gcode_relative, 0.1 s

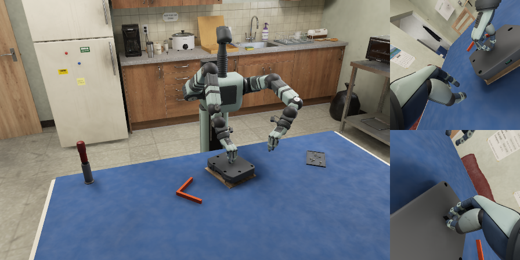R 606 -148 833, 12 -6 -99, 95 30 9, 3, tips 12 31 104, 20 46 105, 5 47 105, -8 36 47. L 670 34 905, 13 -21 -97, -52 82 -24, 9, tips 13 -24 105, 13 -54 105, 5 -36 62, -8 -34 55. Base. Camera 1745 -623 1615, -87 22 -44, 26 96 -3

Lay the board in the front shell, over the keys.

T1 G91 G1 X0.0 Y0.0 Z0.0 A0.0 B0.0 C0.0 S7.9
T1 M100 (thumb) -0.1 -1.9 0.1
T1 M100 (index) 0.1 2.1 0.2
T1 M100 (middle) 0.1 1.2 0.3
T2 G91 G1 X0.0 Y0.0 Z0.0 A0.0 B0.0 C0.0 S9.3
